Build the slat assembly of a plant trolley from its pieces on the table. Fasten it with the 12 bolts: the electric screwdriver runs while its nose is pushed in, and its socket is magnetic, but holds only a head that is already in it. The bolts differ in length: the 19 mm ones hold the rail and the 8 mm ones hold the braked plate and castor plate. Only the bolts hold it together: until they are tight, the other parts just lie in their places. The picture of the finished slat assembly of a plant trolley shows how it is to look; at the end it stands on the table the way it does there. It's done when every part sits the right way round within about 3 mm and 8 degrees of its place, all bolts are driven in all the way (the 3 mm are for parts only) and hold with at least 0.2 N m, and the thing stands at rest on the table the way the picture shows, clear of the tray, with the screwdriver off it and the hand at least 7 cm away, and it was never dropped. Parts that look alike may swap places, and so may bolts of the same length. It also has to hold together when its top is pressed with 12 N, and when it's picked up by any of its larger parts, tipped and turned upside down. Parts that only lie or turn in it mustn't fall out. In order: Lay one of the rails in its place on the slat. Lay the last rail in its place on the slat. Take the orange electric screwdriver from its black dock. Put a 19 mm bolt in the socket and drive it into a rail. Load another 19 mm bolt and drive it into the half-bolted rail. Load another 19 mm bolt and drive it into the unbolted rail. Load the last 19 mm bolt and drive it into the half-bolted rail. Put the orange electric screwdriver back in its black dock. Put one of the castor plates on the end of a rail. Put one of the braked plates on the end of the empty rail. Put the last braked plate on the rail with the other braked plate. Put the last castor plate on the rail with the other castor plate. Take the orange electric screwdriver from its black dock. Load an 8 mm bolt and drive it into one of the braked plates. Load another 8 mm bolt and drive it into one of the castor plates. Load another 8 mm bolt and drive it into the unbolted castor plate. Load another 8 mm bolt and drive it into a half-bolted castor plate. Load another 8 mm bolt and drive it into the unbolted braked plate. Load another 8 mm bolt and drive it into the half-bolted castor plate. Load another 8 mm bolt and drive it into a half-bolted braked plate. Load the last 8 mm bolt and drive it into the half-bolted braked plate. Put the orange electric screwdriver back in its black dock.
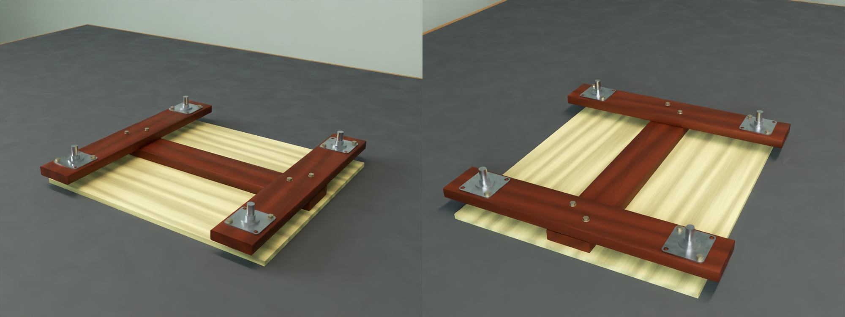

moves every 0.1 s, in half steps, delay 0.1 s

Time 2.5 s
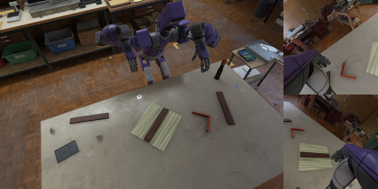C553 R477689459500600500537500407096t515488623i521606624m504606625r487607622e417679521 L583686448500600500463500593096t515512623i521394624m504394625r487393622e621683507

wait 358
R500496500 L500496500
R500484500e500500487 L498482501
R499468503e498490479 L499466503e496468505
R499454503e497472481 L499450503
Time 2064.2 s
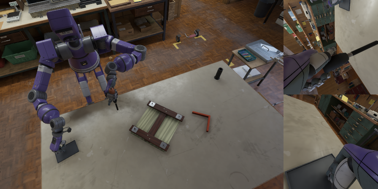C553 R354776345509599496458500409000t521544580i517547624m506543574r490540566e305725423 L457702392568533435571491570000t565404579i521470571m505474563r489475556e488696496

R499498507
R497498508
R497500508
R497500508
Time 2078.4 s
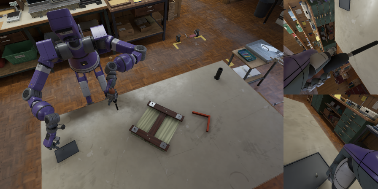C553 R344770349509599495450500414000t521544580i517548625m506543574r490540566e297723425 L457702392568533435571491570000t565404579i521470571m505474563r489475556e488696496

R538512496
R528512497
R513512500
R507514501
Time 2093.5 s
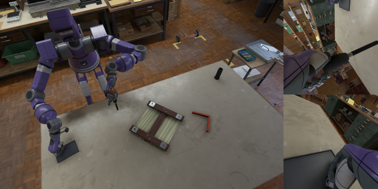C553 R349781345509600496467500406000t517540607i519553608m506544574r490540566e300726426 L457702392568533435571491570000t565404579i521470571m505474563r489475556e488696496

Rt501502497i501495497m500500497r500500497
R500502500
Rt501504498i501496498m500500497r500500497e530560532
Rm500500497r500500497
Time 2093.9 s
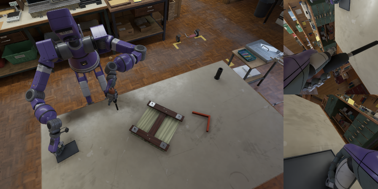C553 R348781345509600497467500406000t518539605i519553607m506544572r490540564e300726426 L457702392568533435571491570000t565404579i521470571m505474563r489475556e488696496

Rm500500497r500500497
R497498499m500500497r500500497
R500496500t500503499m500500497r500500497
R499490498m500500497
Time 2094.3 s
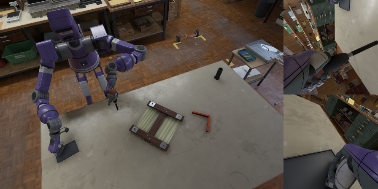C553 R348781345509600497467500406000t518539606i520552607m506544568r490540560e304733430 L457702392568533435571491570000t565404579i521470571m505474563r489475556e488696496

R499484498m500500497r500501498
R500480500m500501498
R500474500r500501499
R500474500r500502499
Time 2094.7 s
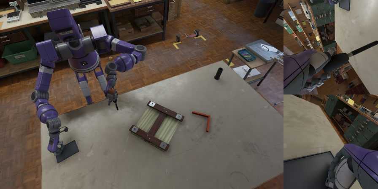C553 R348779345509600497467500406000t518539606i520552607m506544565r490541558e303732429 L457702392568533435571491570000t565404579i521470571m505474563r489475556e488696496

R500480500
R500488500
hold
Ri500497498
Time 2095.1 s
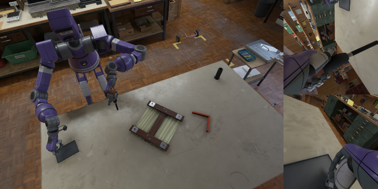C553 R348774345509600496467500406000t518539606i520552607m506545564r490543557e303731428 L457702392568533435571491570000t565404579i521470571m505474563r489475556e488696496

R500500500
hold
hold
hold
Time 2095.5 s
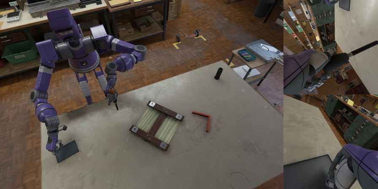C553 R348774345509600497467500406000t518539606i519552608m506545564r490543557e303731428 L457702392568533435571491570000t565404579i521470571m505474563r489475556e488696496

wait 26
R500494500
R500486500 L497498499501502502500
R504470503500494500500 L495498496502502504500
R509456509498488501500 L495498496
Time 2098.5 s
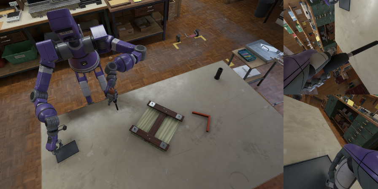C553 R349773345509600497467500406000t518539606i519552607m506545564r490543557e303731428 L457702392568533434571491570000t565404579i521470571m505474563r489475556e488696496

R515450515497478504500 L495498496502502504500
R519456519498470505500 L494500497504504503500
R524460524498464505500 L493498495505504504500
R524466524497462506500t500503499 L489498492503504505500
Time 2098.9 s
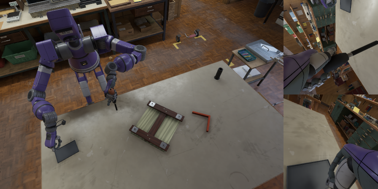C553 R351764347508600496478498402000t518539606i519552608m506545564r490543557e300728428 L457702391567535434572492569000t565404579i521470571m505474563r489475556e488695495

R526468523497462506500 L487498489504506507500
R526468523498462505500 L487500489504506507500
R526468523498462505500 L487500489506508508500
R524470524498462505500e484480495 L486500487506508508500
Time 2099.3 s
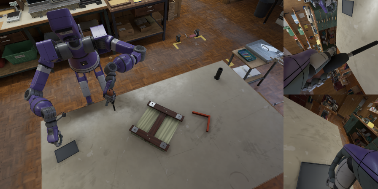C553 R357756353504600496510495401000t518540606i519552608m506545564r490543557e296725428 L454703389562539432575493565000t565404579i521470571m505474563r489475556e487695493

R524470524496462505500 L484500483506508508500
R526472525496462505500 L482500482507510510500
R526476523497464504500 L483498484507510510500
R526476523497462504500 L483498484507510512500
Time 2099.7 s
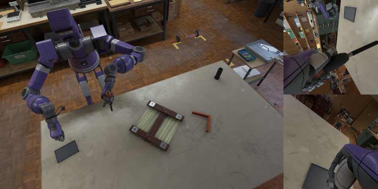C553 R361751357501600494534494406000t518540606i519552608m506545564r490543557e293722427 L451703386557545431579494561000t565404579i521470571m505474563r489475556e486694490

R525478521496462505500 L482500482507510512500
R524480519495462503500 L482500482507508510500
R524482519495462503500 L482500482507508510500
R524486524495462503500 L484500482507510510500
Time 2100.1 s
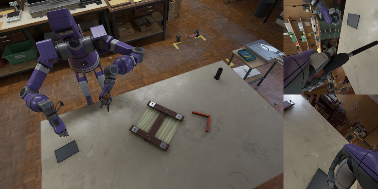C553 R367745362500600490562493422000t518540606i519552608m506545564r490543557e292720426 L446704381547553430584498554000t565404579i521470571m505474563r489475556e484693487

R525490525495462503500 L484500482507510510500
R524492524494462501500 L482498482507510510500
R524494524494462501500 L482500482507510510500
R524496524494462501500 L482500482506510511500
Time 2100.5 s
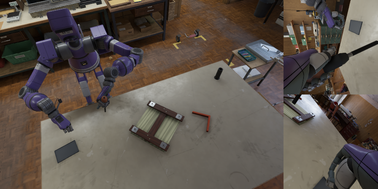C553 R373743367501599486582491443000t518540606i519552608m506545564r490543557e292719425 L442704377538560429588501548000t565404579i521470571m505474563r489475556e482692483

R524498524494462501500 L482500482506508511500e488492481
R524498524493462499500 L482500482507508510500
R523500522492464497500 L482498482507510510500
R521500523491464496500 L482500482507510510500
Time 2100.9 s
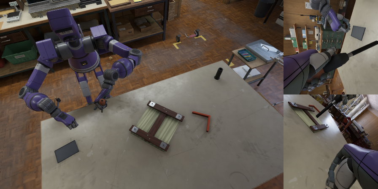C553 R378742372505598481594490469000t518540606i519552608m506545564r490543557e293718425 L438705373530565430590505543000t565404579i521470571m505474563r489475556e480691479

R521498523491464496500 L484500483506508508500
R522498525490462494500 L484500483506508508500
R522498525491464491500 L485498485505508509500
R521498523490466489500 L487498489504506507500
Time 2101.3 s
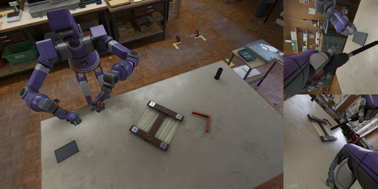C553 R383742377514596477599485497000t518540606i519552608m506545564r490543557e294719425 L434705369521570432593509537000t565404579i521470571m505474563r489475556e476691474

R521500523487466489500 L488500490505506506500
R522500525487466489500i501496498 L488500490505506506500
R518498522486468487500 L488500490504506507500
R518498522487468484500 L486502491503504505500
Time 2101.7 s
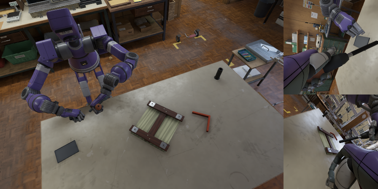C553 R388742382527593474595478523000t518540606i519552608m506545564r490543557e295722426 L431705367514573433594512533000t565404579i521470571m505474563r489475556e473692471

R518498522486468482500 L486504494505504504500
R520498521486470482500 L486504496505504504500
R519498519487470480500 L488506499505504504500
R517500520487470480500 L488508499
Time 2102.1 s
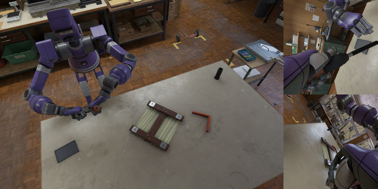C553 R393741386545585473583471547000t518539606i519552608m506545564r490543557e296725427 L428706365509575434594515530000t565404579i521470571m505474563r489475556e471693468

R516500518485470481500 L488508502501502502500
R517500520485470481500 L486506503501502502500
R518500518487472480500 L488506504
R518500518487472480500e522514500 L489506506503502501500
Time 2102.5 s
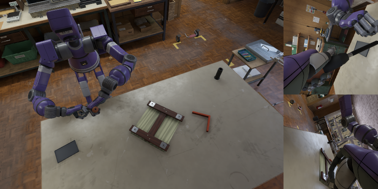C553 R398740391563575477566466567000t518539606i519552608m506545564r490543557e300730429 L426708366507576435594516528000t565404579i521470571m505474563r489475556e470694468

R517498516488472481500 L492508506e505498504
R515496515489476483500 L492506506
R514496513491480487500 L495504507
R510498511493486490500 L496502505
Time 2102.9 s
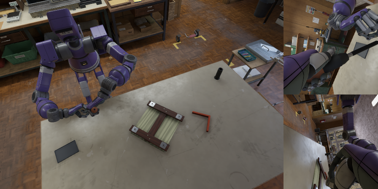C553 R402739394576563485546464582000t518539606i519552608m506545564r490543557e305733429 L424710367506576436595516528000t565404579i521470571m505474563r489475556e470694468

R507500505495490494500 L497502504
R506500503495492496500 L496502502
R504500503
hold
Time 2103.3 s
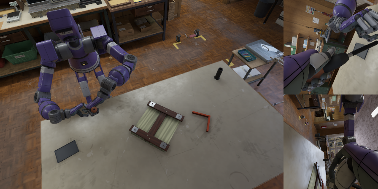C553 R404739396581558489537466586000t518539606i519552608m506545564r490543557e308734428 L423711367506576436595516528000t565404579i521470571m505474563r489475556e471694469

L499498503
hold
hold
hold
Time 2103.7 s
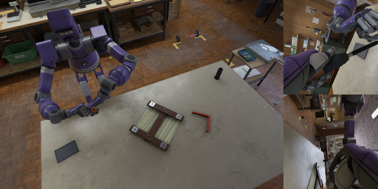C553 R404739396581558489536466587000t518539606i519552608m506545564r490543557e309734428 L423711367506576436595516528000t565404579i521470571m505474563r489475556e471695469

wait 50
R506500499
R514498497
R518496495
R515496494t500502499
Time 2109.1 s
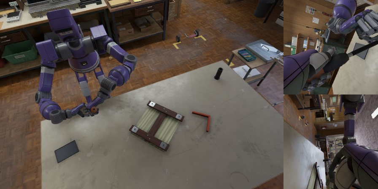C553 R405739396581558489536466587000t518539606i519552608m506545564r490543557e310734428 L423711367506576436595516528000t565404579i521470571m505474563r489475556e471695469

R511494494
R504492495
R501492497
R501494497
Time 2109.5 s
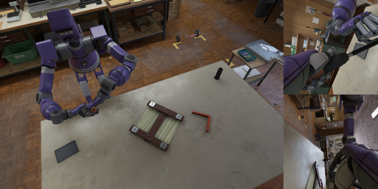C553 R408738395581558489536466587000t518539606i519552608m506545564r490543557e312733427 L423711367506576436595516528000t565404579i521470571m505474563r489475556e471695469

hold
R502498499
R502498499
hold
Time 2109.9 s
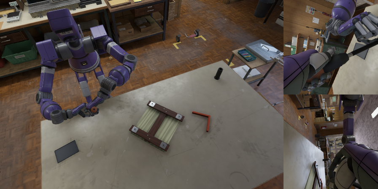C553 R408737394581558489536466587000t518539606i519552608m506545564r490543557e313733426 L423711367506576436595516528000t565404579i521470571m505474563r489475556e471695469

hold
hold
hold
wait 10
R500498500498502501500 L501498502502496499500
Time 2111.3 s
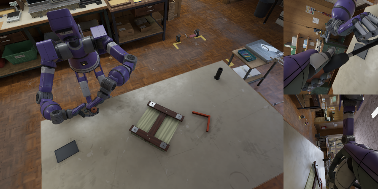C553 R408737394581558489536466587000t518539606i519552608m506545564r490543557e313733426 L423711367506576436595516528000t565404579i521470571m505474563r489475556e471695469

R500496500496510505500 L504500503504488495500
R500496500493516508500 L505500504507484492500
R501498502493518508500 L505500504509482491500
R502498504493516508500t500503499 L505498504509482491500
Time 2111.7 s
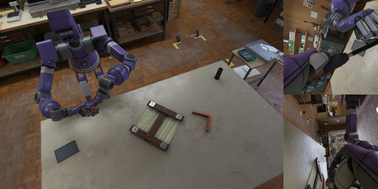C553 R408737394577560481544471585000t518539606i519552608m506545564r490543557e310732427 L424711368514578439593511536000t565404579i521470571m505474563r489475556e471692469

R502498504493516508500 L505500504509482491500
R501498502493518508500 L504500503507484492500
R502498504491518509500t500502499 L502500504507484492500
R500498504491516509500e481486499 L505498504509482491500
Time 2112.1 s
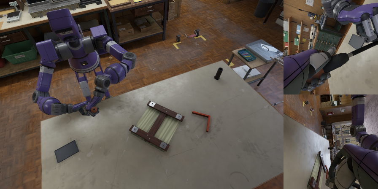C553 R408736394570564468556479580000t518539606i519552608m506545564r490543557e306732428 L425712369527580446588503548000t565404579i521470571m505474563r489475556e470689467

R500496504493516508500 L505498506509482491500
R499498503493518508500 L505498504507482492500
R498498501493516508500t500503498 L505500504507482492500
R500498500493516508500 L505498504508482489500
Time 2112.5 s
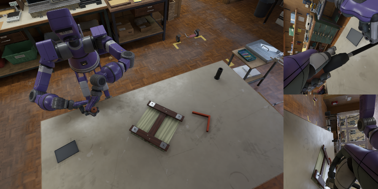C553 R408736394561566455567487573000t518539606i520552608m506545564r490543557e303730427 L427712370538581455581495559000t565404579i521470571m505474563r489475556e468685466

R500500500493518508500 L506498503508482489500
R499500498 L504498503504490495500
R499502498502496499500t500503499 L500498500496504502500
R501502497506486495500 L496498497492514506500
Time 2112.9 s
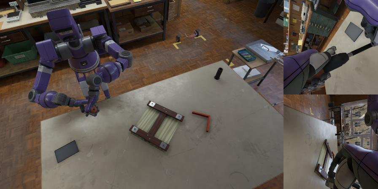C553 R407736393554566448574493567000t518539606i519552608m506545564r490543557e302729427 L428712371546580462575489565000t565404579i521470571m505474563r489475556e465682463

R502500499507482492500 L496498497493518508500
R501498502509482491500 L496498497493518508500
R501498502509482491500 L494498497492518511500
R499498503507482492500 L494498497492518511500
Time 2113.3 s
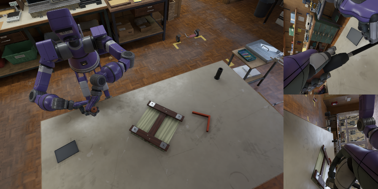C553 R408736394564566459564484575000t518539606i519552608m506545564r490543557e303729427 L427711370536580452583497556000t565404579i521470571m505474563r489475556e468685466

R498498501506482490500 L495498496493518508500
R496498497508484489500 L495498496493518508500
R495502496509484491500 L494500497492518511500
R497502495507482492500 L494500497492516511500
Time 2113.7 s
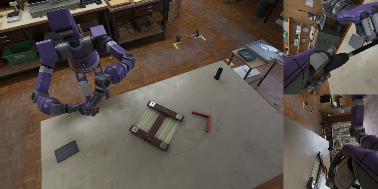C553 R408736394573562472553476582000t518539607i520552608m506545564r490543557e305731427 L425711369523579444589505545000t565404579i521470571m505474563r489475556e470689467

R498502496507482492500t500504498i500496497 L495500498493516508500
R501500497507484492500 L495498498493518508500
R501502497507484492500 L495498498493518508500
R502500499505486493500 L495496498495514507500
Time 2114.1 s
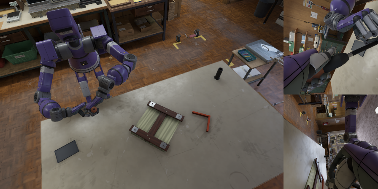C553 R408736394579559483541469586000t518539607i519552608m506545564r490543557e310732426 L423711368512577438593513534000t565404579i521470571m505474563r489475556e471693469

hold
L498498501
R499500503
hold
